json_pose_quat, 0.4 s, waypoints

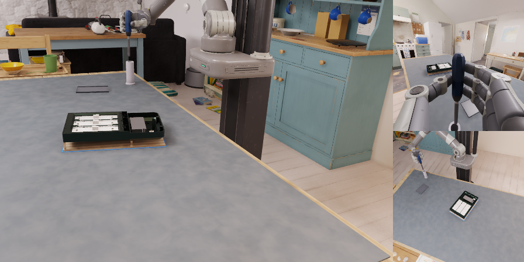R 342 -394 297, 61 79 -5, 79 -61 0, 21, tips 0 -24 176, 30 19 178, 0 20 178, -30 20 177. Base. Camera 809 1403 490, -40 -84 -37, -91 41 5
{"arm": {"position": [0.342, -0.394, 0.297], "rotation": [0.305, -0.650, -0.318, -0.619], "gripper": 0.021, "thumb": [0.000, -0.024, 0.176], "index": [0.030, 0.019, 0.178], "middle": [0.000, 0.020, 0.178], "ring": [-0.030, 0.020, 0.177]}, "base": [0.000, 0.000, 0.000]}

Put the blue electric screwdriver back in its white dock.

{"arm": {"position": [0.342, -0.395, 0.284], "rotation": [0.307, -0.648, -0.319, -0.620], "gripper": 0.006, "thumb": [0.000, -0.005, 0.168], "index": [0.030, 0.010, 0.175], "middle": [0.000, 0.007, 0.174], "ring": [-0.030, 0.010, 0.174]}}
